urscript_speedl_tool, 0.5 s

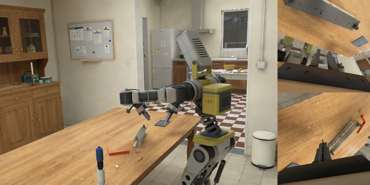R 191 603 1941, -51 84 -17, -50 -45 -74, 2. L 48 544 1831, 54 82 20, 0 -24 97, 23. Base. Camera 1481, -1 19 98, 100 4 0

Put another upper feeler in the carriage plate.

speedl(in_tool([0.009, 0.177, 0.041, -0.16, -0.25, -1.55]), a=5) # right
rq_move(254) # right
speedl(in_tool([-0.043, 0.012, 0.011, -0.02, -0.24, -0.69]), a=5) # left
rq_move(201) # left
set_base([0.000, 0.000, 0.000])
